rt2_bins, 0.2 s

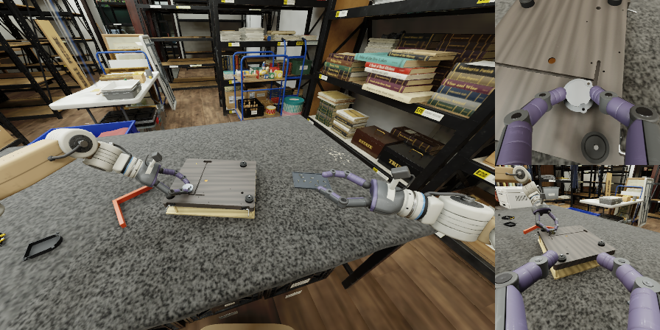R 420 -202 961, 50 86 -10, 87 -50 0, 45, tips 0 -31 146, 0 30 146. L 522 218 841, 15 -75 -65, -98 -18 -1, 25, tips 0 21 146, 0 -20 147. Base. Head 0 39. Camera 120 -1 1262, 78 0 -63, 0 -100 0

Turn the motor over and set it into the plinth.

0 128 128 128 128 128 128 165 128 128 128 128 128 128 128 129 127 129 128 128 235 128 128 128 128 128 128 128 128 128 128 128
